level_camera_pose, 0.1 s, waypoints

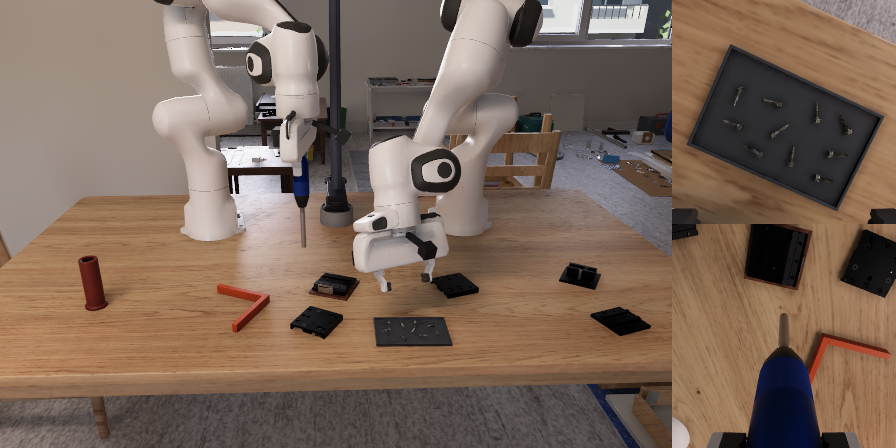R -77 334 1128, 1 100 0, -14 0 -99, 35. L 138 527 975, 14 94 -32, -91 -1 -42, 80. Camera 631, 0 38 92, 100 0 0
R481584532501600500486500401035 L535632494514594468409499458080

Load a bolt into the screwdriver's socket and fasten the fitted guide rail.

R481583532501600500486500401000 L536632493512595470408499461040
